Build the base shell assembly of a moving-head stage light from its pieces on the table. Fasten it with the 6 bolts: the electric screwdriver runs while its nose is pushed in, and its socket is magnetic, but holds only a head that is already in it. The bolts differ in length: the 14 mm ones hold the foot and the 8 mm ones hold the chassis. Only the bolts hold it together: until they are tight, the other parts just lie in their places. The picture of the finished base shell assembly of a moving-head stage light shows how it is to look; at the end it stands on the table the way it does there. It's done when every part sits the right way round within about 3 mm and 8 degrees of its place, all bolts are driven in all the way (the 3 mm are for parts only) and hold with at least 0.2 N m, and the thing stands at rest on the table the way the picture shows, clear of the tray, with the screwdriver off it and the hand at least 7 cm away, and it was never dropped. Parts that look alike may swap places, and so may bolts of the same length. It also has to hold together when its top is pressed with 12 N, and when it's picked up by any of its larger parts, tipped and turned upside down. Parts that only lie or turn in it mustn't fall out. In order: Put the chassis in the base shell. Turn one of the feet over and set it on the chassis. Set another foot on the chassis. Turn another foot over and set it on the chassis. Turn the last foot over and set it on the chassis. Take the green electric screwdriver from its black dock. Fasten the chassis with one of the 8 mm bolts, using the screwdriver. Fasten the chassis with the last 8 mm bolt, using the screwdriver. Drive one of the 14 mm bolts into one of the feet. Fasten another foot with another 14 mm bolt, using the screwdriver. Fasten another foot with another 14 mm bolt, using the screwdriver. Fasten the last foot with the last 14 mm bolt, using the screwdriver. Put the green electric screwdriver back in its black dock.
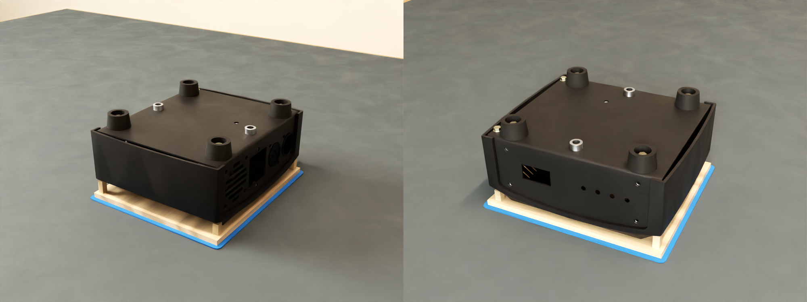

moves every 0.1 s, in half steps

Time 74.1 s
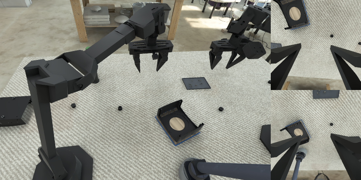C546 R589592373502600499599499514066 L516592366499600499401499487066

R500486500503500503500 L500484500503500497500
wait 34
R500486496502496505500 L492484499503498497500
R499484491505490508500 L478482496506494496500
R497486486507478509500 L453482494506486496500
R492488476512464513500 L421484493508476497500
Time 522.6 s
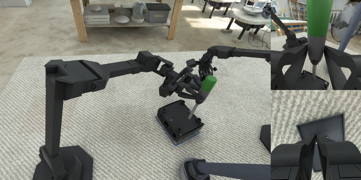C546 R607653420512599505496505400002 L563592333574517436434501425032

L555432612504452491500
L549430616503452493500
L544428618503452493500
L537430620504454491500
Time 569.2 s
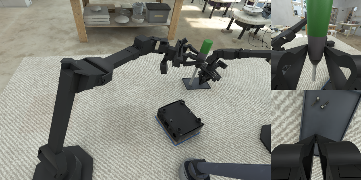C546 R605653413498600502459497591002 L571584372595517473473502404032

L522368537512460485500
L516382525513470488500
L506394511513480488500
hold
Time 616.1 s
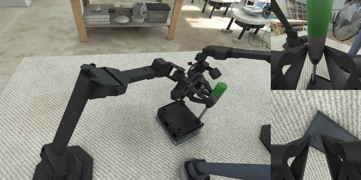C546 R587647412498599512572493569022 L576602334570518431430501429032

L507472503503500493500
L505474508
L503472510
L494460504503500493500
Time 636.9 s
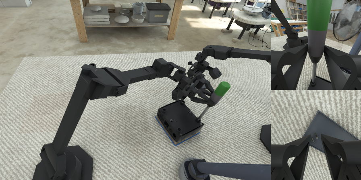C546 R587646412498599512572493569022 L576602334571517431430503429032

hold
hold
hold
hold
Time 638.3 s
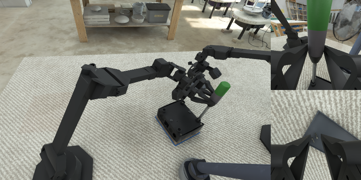C546 R587646412498599512572493569022 L576602334571517431430503429032

hold
hold
hold
hold
hold
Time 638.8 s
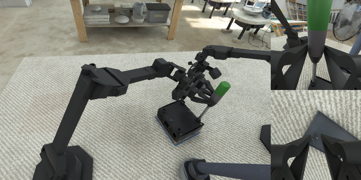C546 R587646412498599512572493569022 L576602334571517431430503429032

hold
hold
hold
hold
hold
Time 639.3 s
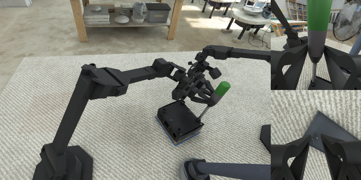C546 R587646412498599512572493569022 L576602334571517431430503429032

hold
hold
hold
hold
hold
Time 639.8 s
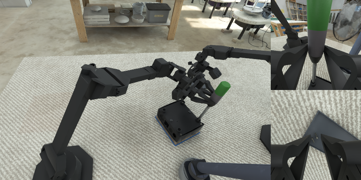C546 R587646412498599512572493569022 L576602334571517431430503429032

hold
hold
hold
hold
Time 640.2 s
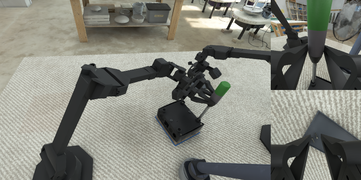C546 R587646412498599512572493569022 L576602334571517431430503429032

hold
hold
hold
hold
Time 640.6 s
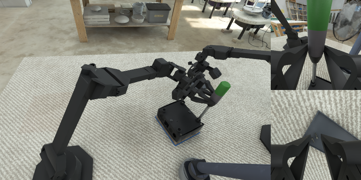C546 R587646412498599512572493569022 L576602334571517431430503429032

hold
hold
hold
hold
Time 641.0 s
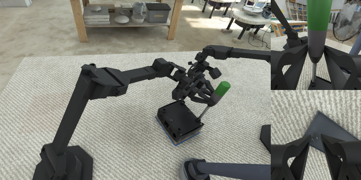C546 R587646412498599512572493569022 L576601334571517431430503429032

hold
hold
hold
L497454497504500491500
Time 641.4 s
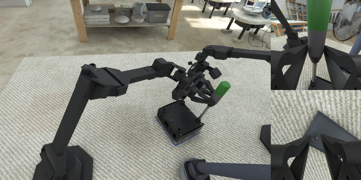C546 R587646412498599512572493569022 L576601334571517431430503429032

L496466499501500492500
L496478500498500493500
L495488502496500494500
L493490506
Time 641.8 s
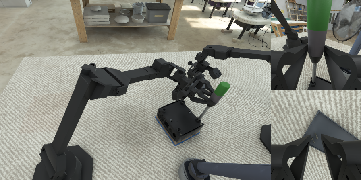C546 R587646412498599512572493569022 L576602334570516431430503429032

L495490507494500493500
L495488507
L496488505496500494500
L495486502496500494500
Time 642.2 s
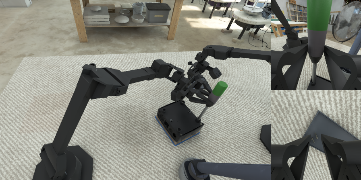C546 R587646412498599512572493569022 L575603334570514430429502429032

L495484502
L497486503
L497488503
L499490504
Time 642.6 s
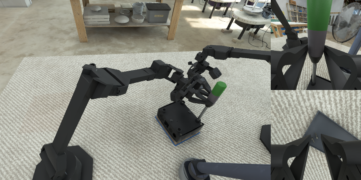C546 R587646412498599512572493569022 L575603335571513430430502429032

hold
hold
hold
hold
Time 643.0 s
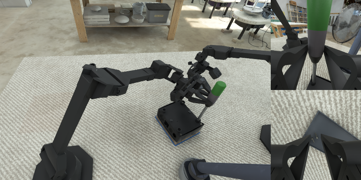C546 R587646412498599512572493569022 L575603335571512430430501429032

hold
hold
hold
hold
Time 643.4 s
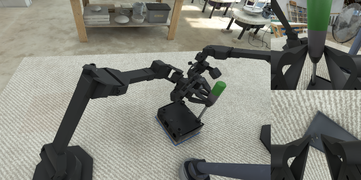C546 R587646412498599512572493569022 L575603335571512430430501429032

hold
hold
hold
hold
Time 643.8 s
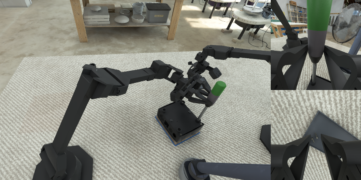C546 R587646412498599512572493569022 L575603335571512430430501429032

hold
hold
hold
hold
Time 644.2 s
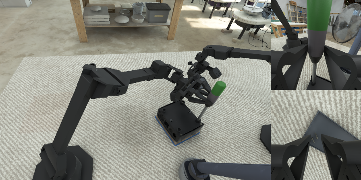C546 R587646412498599512572493569022 L575603335571512430430501429032

hold
hold
hold
hold
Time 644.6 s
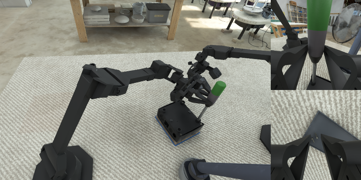C546 R587646412498599512572493569022 L575603335571512430430501429032

hold
hold
hold
hold
hold
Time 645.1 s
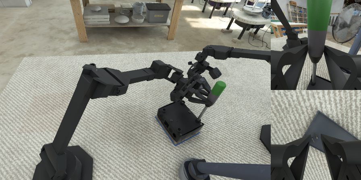C546 R587646412498599512572493569022 L575603335571512430430501429032

hold
hold
hold
hold
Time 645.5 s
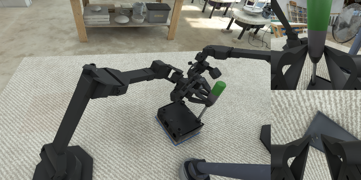C546 R587646412498599512572493569022 L575603335571512430430501429032

hold
hold
hold
hold
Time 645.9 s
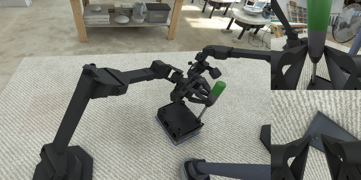C546 R587646412498599512572493569022 L575603335571512430430501429032

hold
hold
hold
hold
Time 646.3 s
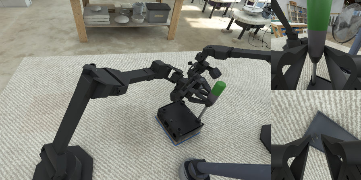C546 R587646412498599512572493569022 L575603335571512430430501429032

hold
L498490499
hold
L498484499
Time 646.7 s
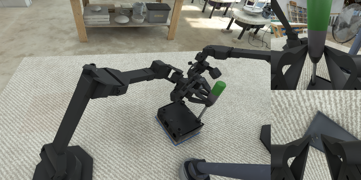C546 R587646412498599512572493569022 L575603335571512430430501429032

L497466497505500493500
L496452494505500491500
L497446492
L497440492
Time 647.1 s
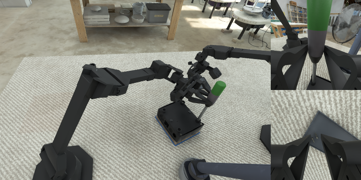C546 R587646412498599512572493569022 L575603335571512430430501429032

L497434492506500490500
L497426490507500488500
L499420491510500487500
L499416491
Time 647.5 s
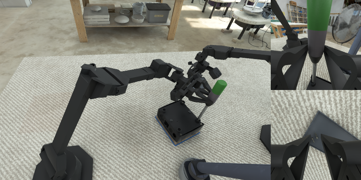C546 R587646412498599512572493569022 L575601335571512430430501429032

L498414493
L497414492
L496420494
L496426494
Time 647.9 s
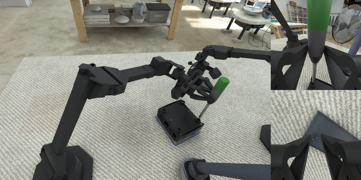C546 R587646412498599512572493569022 L575598334571512431430502429032

hold
hold
hold
hold
